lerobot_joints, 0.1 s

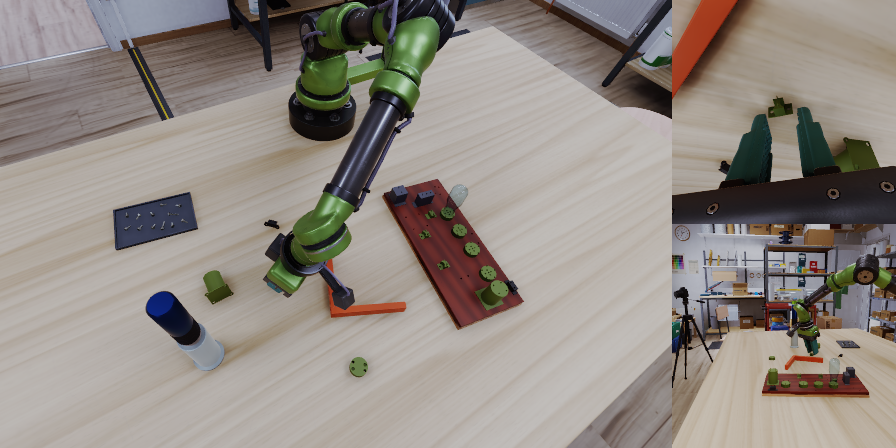R joints 0 58 -49 84 4 73 81, 364 -292 24, -30 -17 -94, 49 -87 0, 27. Camera 622 -380 588, -45 34 -83, 52 85 7
{"j1.pos": 0.3, "j2.pos": 57.9, "j3.pos": -49.3, "j4.pos": 83.8, "j5.pos": 4.4, "j6.pos": 73.2, "j7.pos": 80.7, "grip.pos": 29}

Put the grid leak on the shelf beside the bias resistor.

{"j1.pos": 0.2, "j2.pos": 57.4, "j3.pos": -49.5, "j4.pos": 83.8, "j5.pos": 4.0, "j6.pos": 73.8, "j7.pos": 80.5, "grip.pos": 29}
